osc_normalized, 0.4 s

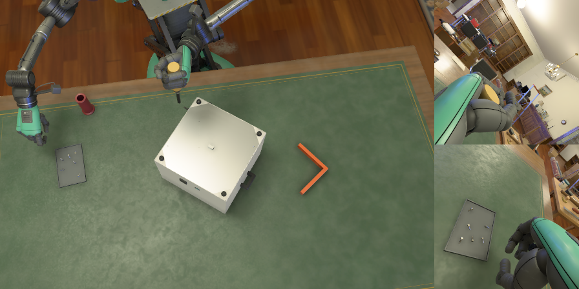R 293 -643 98, 0 0 -100, 87 -50 0, 2, tips 18 34 107, 18 59 108, 6 44 74, -10 40 66, -21 39 60. L 481 -274 449, 0 -99 12, -100 0 -6, 0, tips 36 -63 103, 20 -35 71, 5 -34 70, -9 -32 64, -22 -31 61. Base. Camera 1007 -367 1296, -32 17 -93, 48 88 0

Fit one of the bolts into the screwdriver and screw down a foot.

[0.073, -0.029, -0.030, 0.051, -0.023, 0.062, 0.95, 0.000, 0.000, 0.000, 0.000, 0.000, 0.000, 0.000, 0.000, 0.000, 0.000, 0.000, 0.000, 0.000, 0.000, 0.000, 0.240, 0.422, 0.202, -0.108, 0.202, 0.102, 1.00, 0.000, 0.000, 0.000, 0.000, 0.000, 0.000, 0.000, 0.000, 0.000, 0.000, 0.000, 0.000, 0.000, 0.000, 0.000, 0.000, 0.000, 0.000]
